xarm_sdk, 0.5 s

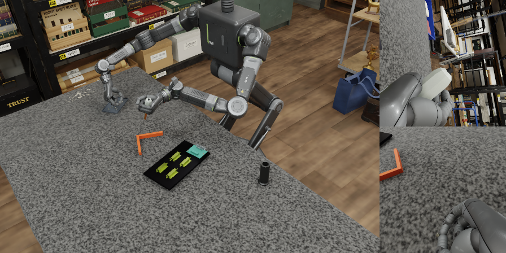R 536 -268 53, -50 44 -75, 85 40 -34, 0, tips 18 40 106, 20 52 108, 6 45 62, -10 43 56, -22 42 51. L 621 51 258, 82 -50 28, -57 -72 40, 0, tips 35 -65 102, 20 -40 65, 5 -38 66, -10 -34 61, -22 -33 58. Base. Camera 1222 1295 1155, -46 -64 -61, -78 62 -5
right.set_servo_cartesian([535.9, -267.8, 52.8, -155.7, -35.2, 100.7])
right.set_gripper_position(0)
right.move_thumb(18.0, 40.1, 105.8)
right.move_index(19.9, 52.3, 107.6)
right.move_middle(6.4, 44.9, 62.5)
right.move_ring(-9.9, 42.7, 55.7)
right.move_little(-21.8, 41.9, 50.8)
left.set_servo_cartesian([621.3, 51.2, 258.4, 54.9, -61.1, 90.0])
left.set_gripper_position(0)
left.move_thumb(34.6, -64.6, 101.9)
left.move_index(20.4, -39.9, 65.2)
left.move_middle(5.4, -38.3, 65.6)
left.move_ring(-9.6, -34.4, 61.2)
left.move_little(-22.2, -32.6, 58.4)
base.move(0.0, 0.0, 0.0)

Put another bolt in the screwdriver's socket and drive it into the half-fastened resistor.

right.set_servo_cartesian([539.5, -221.6, 56.0, -142.4, -42.9, 74.6])
right.move_thumb(19.0, 52.5, 98.3)
right.move_index(21.3, 40.1, 99.2)
right.move_middle(6.3, 44.9, 63.3)
right.move_ring(-10.0, 42.7, 55.7)
right.move_little(-21.4, 41.9, 50.8)
left.set_servo_cartesian([635.7, -14.9, 247.5, 55.7, -50.5, 82.6])
left.move_thumb(34.3, -64.9, 102.0)
left.move_index(21.1, -47.2, 57.7)
left.move_middle(5.0, -47.4, 58.7)
left.move_ring(-10.9, -42.5, 55.2)
left.move_little(-23.0, -41.7, 48.3)
base.move(0.0, 0.1, 0.0)
